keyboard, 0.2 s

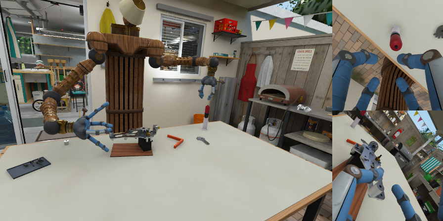R -296 370 862, 98 2 19, 19 0 -98, 33, tips 0 -26 179, 138 0 164, 0 26 179, -140 0 163. L 358 245 1385, -5 99 13, 43 14 -89, 61, tips 0 40 179, 41 0 179, 0 -40 179, -41 0 179. Base. Camera 540, 2 27 96, 100 -7 0

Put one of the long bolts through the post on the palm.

R> a10 r11 s2 index 2 0 -2 ring -2 0 -1 L> x1
